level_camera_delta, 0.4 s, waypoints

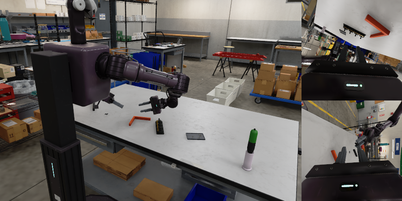R -49 550 1328, -95 29 14, -27 -95 15, 33. L -189 566 1392, 88 46 -12, -6 35 94, 25. Base. Camera 719, 1 35 94, 100 -2 0

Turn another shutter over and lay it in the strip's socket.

R458480497517497529500 L518470455530511451488 B500500500
